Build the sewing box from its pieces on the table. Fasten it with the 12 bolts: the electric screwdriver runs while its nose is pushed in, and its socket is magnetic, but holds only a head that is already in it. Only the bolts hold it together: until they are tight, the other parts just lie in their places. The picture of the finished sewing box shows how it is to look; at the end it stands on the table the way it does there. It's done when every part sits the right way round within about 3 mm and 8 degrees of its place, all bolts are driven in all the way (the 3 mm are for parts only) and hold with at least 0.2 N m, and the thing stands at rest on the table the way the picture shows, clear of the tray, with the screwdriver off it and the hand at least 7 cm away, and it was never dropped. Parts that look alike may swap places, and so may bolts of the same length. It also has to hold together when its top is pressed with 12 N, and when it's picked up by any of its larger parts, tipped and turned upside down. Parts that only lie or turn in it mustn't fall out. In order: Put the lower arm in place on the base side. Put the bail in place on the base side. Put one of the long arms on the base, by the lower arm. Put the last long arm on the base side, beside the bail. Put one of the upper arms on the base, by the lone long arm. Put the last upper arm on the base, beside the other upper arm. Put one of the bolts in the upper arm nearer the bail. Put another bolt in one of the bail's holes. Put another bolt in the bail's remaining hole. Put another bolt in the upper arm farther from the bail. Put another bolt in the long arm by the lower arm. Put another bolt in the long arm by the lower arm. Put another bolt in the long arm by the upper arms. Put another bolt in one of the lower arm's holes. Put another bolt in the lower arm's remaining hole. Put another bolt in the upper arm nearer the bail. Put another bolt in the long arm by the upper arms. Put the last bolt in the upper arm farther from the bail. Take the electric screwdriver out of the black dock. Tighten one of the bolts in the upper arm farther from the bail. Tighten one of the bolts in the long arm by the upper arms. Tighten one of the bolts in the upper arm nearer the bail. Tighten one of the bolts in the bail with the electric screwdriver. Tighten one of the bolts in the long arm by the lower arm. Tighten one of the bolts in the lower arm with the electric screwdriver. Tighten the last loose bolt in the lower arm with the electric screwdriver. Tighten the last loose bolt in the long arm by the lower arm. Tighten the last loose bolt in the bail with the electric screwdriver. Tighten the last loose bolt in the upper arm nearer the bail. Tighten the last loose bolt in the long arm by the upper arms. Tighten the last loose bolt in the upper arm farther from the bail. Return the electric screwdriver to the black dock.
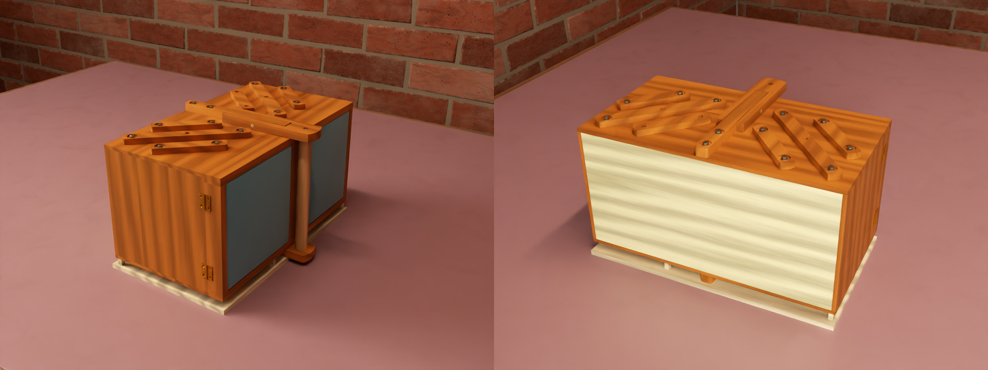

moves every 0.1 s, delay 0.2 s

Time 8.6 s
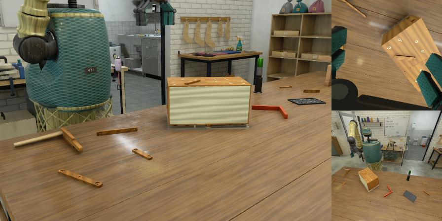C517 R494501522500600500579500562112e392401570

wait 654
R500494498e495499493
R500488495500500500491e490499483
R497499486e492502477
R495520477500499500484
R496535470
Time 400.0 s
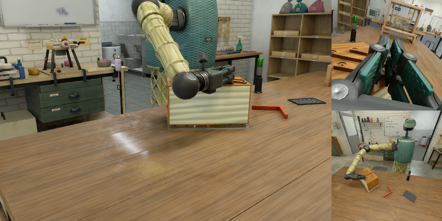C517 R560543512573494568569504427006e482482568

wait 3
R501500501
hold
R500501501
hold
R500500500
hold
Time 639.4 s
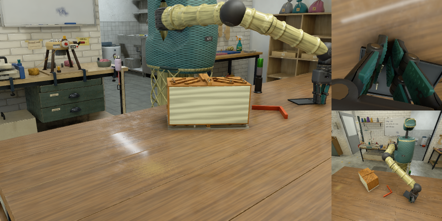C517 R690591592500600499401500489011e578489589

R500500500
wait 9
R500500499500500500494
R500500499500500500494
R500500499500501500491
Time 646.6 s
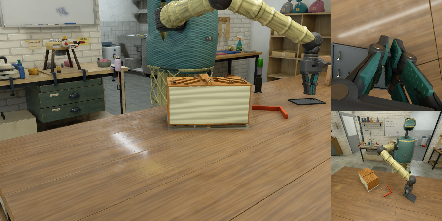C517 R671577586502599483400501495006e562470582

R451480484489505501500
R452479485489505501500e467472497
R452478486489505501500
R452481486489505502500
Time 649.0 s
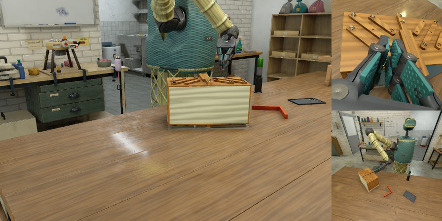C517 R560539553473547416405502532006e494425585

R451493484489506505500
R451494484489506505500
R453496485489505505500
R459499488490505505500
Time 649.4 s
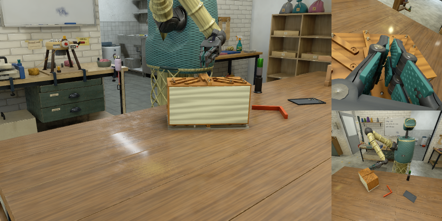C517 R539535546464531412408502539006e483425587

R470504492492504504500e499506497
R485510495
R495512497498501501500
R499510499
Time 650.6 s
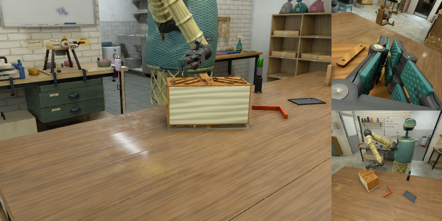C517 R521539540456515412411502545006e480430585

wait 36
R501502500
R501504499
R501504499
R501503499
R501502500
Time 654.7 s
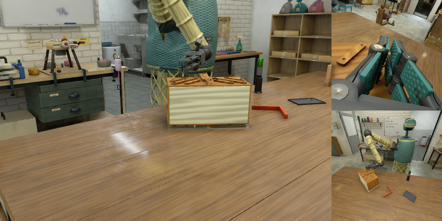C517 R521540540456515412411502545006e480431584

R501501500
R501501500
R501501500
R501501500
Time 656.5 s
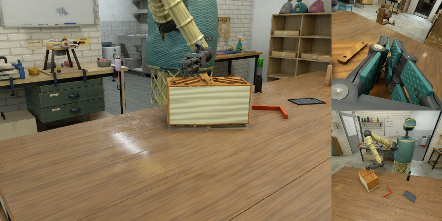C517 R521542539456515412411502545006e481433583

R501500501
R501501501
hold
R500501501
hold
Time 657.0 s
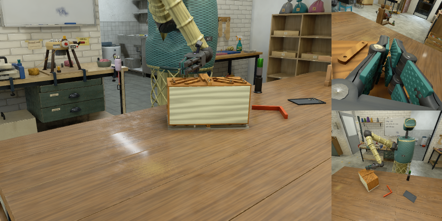C517 R521542539456514412411502545006e481433583

R500501500
hold
R501501500
R501501501
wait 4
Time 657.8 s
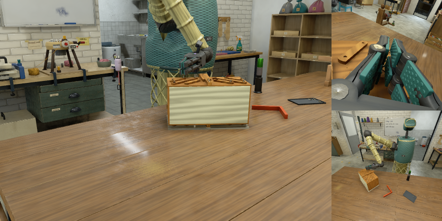C517 R521542539456514412411502545006e481433583

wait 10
R500500501
R500498501
hold
R500498500
hold
R501500500
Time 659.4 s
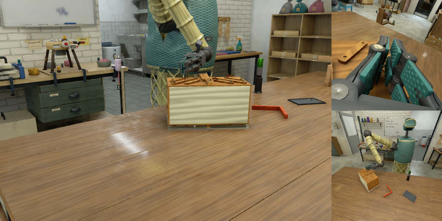C517 R521542540456515412411502545006e481432583

hold
R501501500
R500501500
R500501500
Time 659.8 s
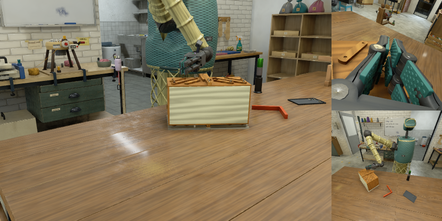C517 R521542539456515412411502545006e481433583

R499502501
hold
R500500500
hold
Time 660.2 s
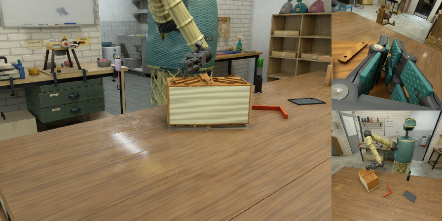C517 R521542539456514411411503545006e481433583

hold
hold
hold
hold
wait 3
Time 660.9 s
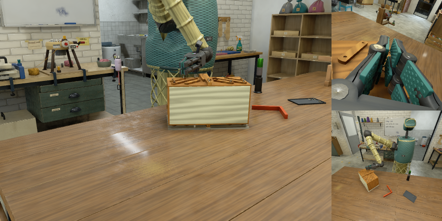C517 R521542539456515412411502545006e481433583

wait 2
R500500501
R499501502
hold
R499501500
hold
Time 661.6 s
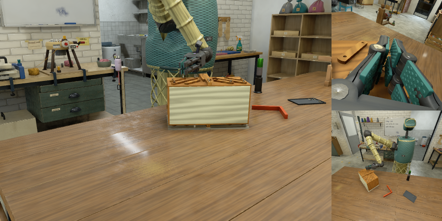C517 R521542540456514411411503545006e481433583

hold
R501499501
R502500501
R502500501
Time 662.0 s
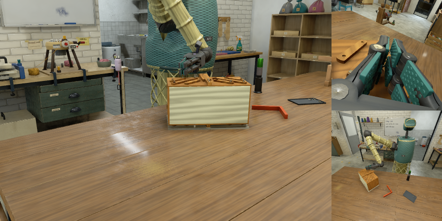C517 R521542540456515412411502545006e481433583

hold
hold
hold
hold
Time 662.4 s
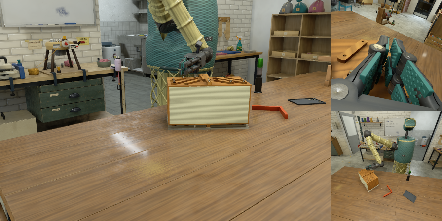C517 R521542540456515412411502545006e481433583

R500500500
hold
hold
hold
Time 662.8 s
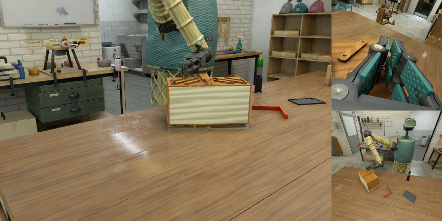C517 R521542540456515412411502545006e481433583

hold
hold
hold
hold
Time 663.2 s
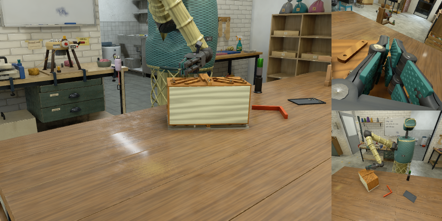C517 R521542540456515412411502545006e481433583

hold
R501501501
R501502501
R500502500
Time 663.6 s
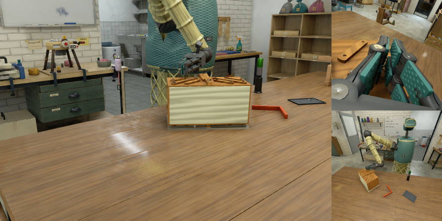C517 R521543540456515412411502545006e481433583

R500501500
R500502501
R500503501
hold
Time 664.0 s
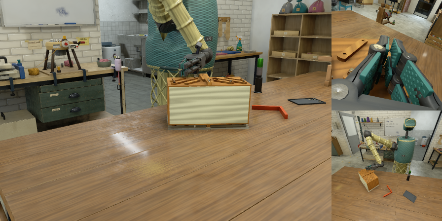C517 R521543540456515412411502545006e481434582

hold
hold
hold
hold
hold
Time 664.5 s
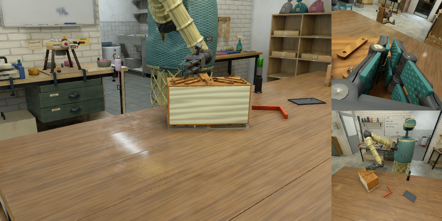C517 R521544540456515412411502545006e481435582

hold
hold
hold
hold
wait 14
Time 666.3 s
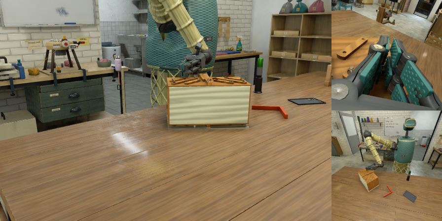C517 R521544540456515412411502545006e481435582

hold
hold
hold
hold
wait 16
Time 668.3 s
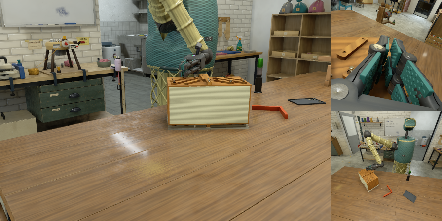C517 R521544540456515412411502545006e481435582

hold
hold
hold
hold
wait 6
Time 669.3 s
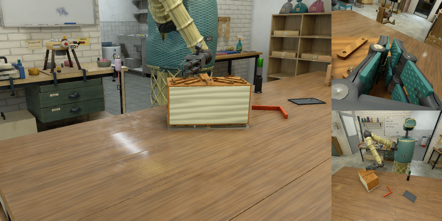C517 R521544540456515412411502545006e481435582

hold
hold
hold
hold
hold
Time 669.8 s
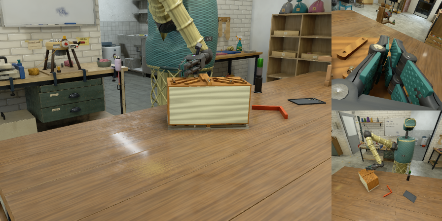C517 R521544540456515412411502545006e481435582

hold
hold
hold
hold
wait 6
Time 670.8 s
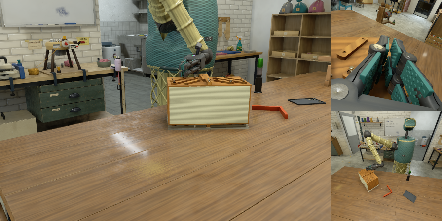C517 R521544540456515412411502545006e481435582

hold
hold
hold
hold
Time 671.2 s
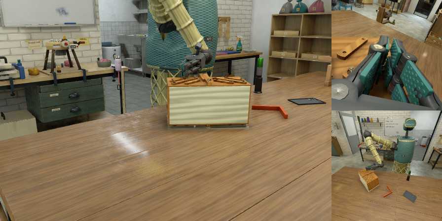C517 R521544540456515412411502545006e481435582

hold
hold
hold
hold
hold
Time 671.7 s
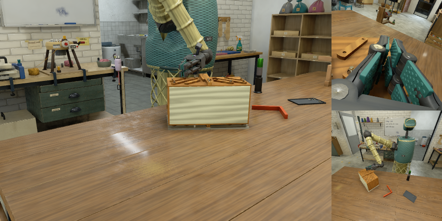C517 R521544540456515412411502545006e481435582

hold
hold
hold
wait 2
R501500500500500500514
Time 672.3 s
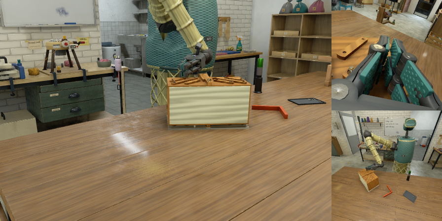C517 R521544540456515412411502545006e481435582

R500500500500500500507
R500499500
R501490501
R505480502501499500500
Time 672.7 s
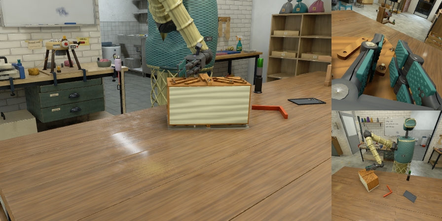C517 R521544539456515412411502545019e481435582

R517480507504498499500
R530488512507497497503e506487506
R540495516509496496500
R545497517510495496500
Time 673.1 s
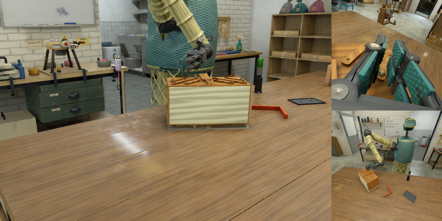C517 R524538541457517411410502544013e480430585

R546498518510495496500
R545498518510495496503
R546500517511494496500e516494502
R547501516511494496500
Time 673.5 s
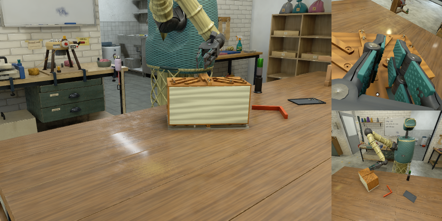C517 R542537548464532412408501538016e485427585

R547503516511495496500
R546505518511495496500
R546507518512494496500
R546507517512494497504
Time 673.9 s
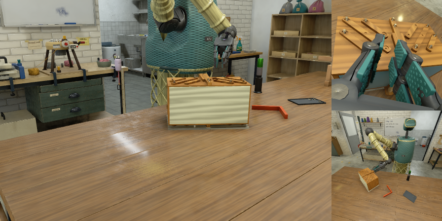C517 R562537555473547416405501531019e494425586

R546508516511494497500
R547508516511494497500
R547509517511495497500
R545509516511495498497
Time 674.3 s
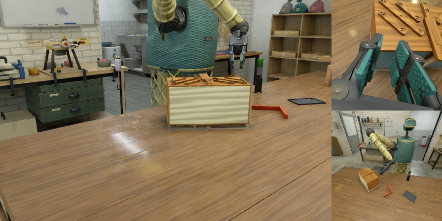C517 R581540562482561423403501524023e503427584

R537509514509496498500
R527507510507497498500
R520506508506497499500
R520505509505497499500
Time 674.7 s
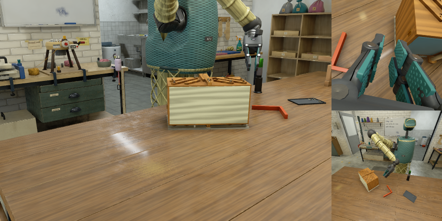C517 R600544569488572432402500518020e514429583

R529507511506497499500
R538510513509496498500
R543513514510495498500
R544514516511495499500
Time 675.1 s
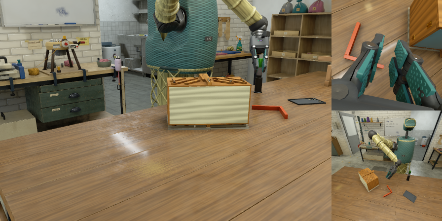C517 R610546573492578438401500514020e520432583

R544516519511495499500
R545518521511495499500
R546518519511495499500
R547518515511495499500
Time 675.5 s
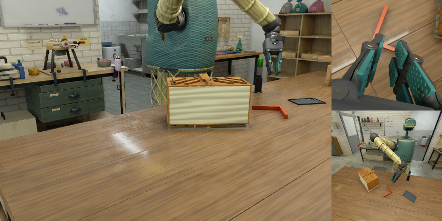C517 R629552580496587451400500507020e532438582

R546519514511495499500
R545522516511495499500
R544523516511495500500
R543523516510495500500
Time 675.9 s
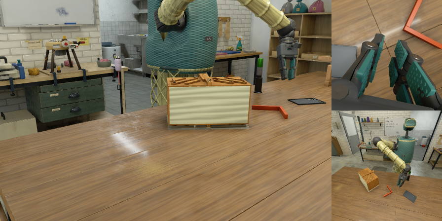C517 R648560588500594465400500500020e546449582

R542524517510495500500
R542524518510495500500
R542524517510496500500
R541523514510496500500
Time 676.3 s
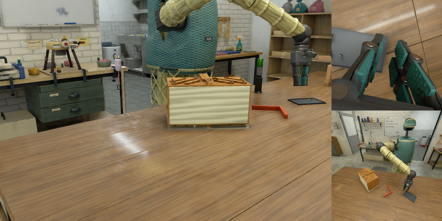C517 R667570595501598481400499493020e560462583

R536523512508496500500
R529523509506497500500
R517521506504498500500
R507518503
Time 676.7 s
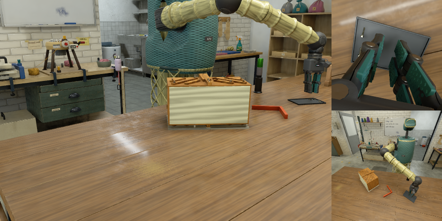C517 R684580601500600495401499487020e574477588

R501512501
R499506500
R499503500
hold
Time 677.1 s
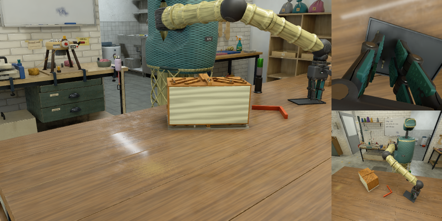C517 R689588603500600499401499485020e579484590

hold
hold
hold
hold
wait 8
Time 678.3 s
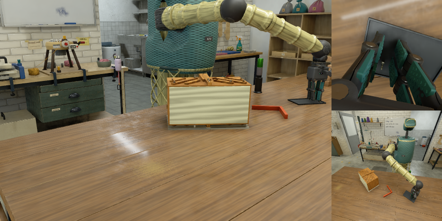C517 R689588603500600499401500485020e578485590

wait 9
R500500500500500500491
R500502500
R500504500
R500505500
R499505500
R499504500
